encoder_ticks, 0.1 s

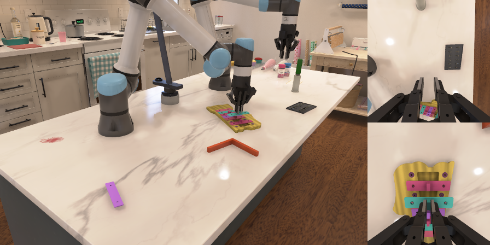R joints 33 17 113 130 90 62, 430 -25 77, 0 -1 -100, -50 -87 1, 7. L joints -17 -16 117 100 90 -117, 449 399 261, 0 0 -100, 98 -18 0, 21. Camera 980 -1115 516, -57 72 -39, 78 62 1
2419,2242,3331,3522,3073,2758,7,1853,1860,3377,3191,3071,713,21

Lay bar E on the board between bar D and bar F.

2416,2263,3347,3564,3070,2756,0,1853,1860,3377,3191,3070,712,21
